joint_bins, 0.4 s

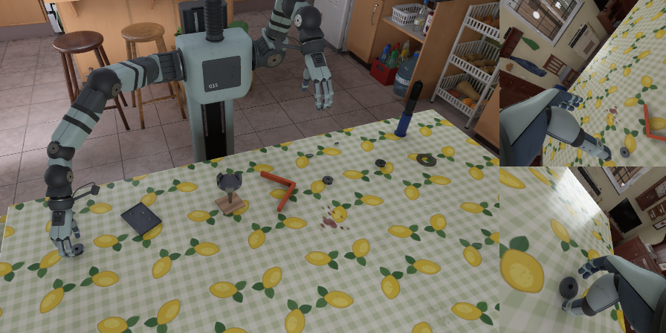R joints 118 36 -29 61 -26 -14 -8, 562 -584 30, 0 0 -100, 96 -30 0, 52, tips 12 8 105, 20 72 106, 5 72 105, -8 34 55. L joints 163 7 28 85 36 -40 -13, 550 137 361, 0 0 -100, -100 0 0, 81, tips 13 10 103, 18 -89 104, 3 -89 105, -11 -90 102. Torso joints 605. Base. Camera 1289 -321 882, -69 26 -68, 34 94 1

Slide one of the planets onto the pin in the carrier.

123 129 131 127 128 131 128 164 128 128 128 128 128 128 128 128 128 128 128 128 128 128 128 128 128 128 128 255 128 128 128 128 128 128 128 128 128 128 128 128 128 128 128 128
